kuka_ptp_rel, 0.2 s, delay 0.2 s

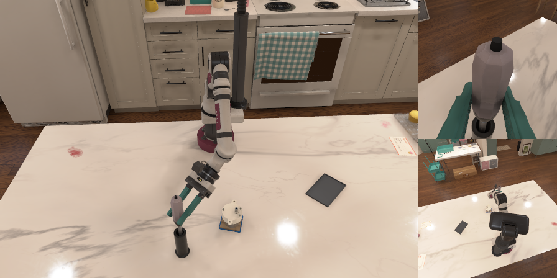R joints -2 39 98 -109 47 -64, 566 -141 197, 59 -63 -51, -73 -68 0, 32. Camera 1133 -48 964, -77 1 -64, 3 100 -2

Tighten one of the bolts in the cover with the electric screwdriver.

PTP_REL {A1 -0.06, A2 -2.09, A3 -1.47, A4 4.11, A5 0.35, A6 -5.58}
GRIP(0.5)
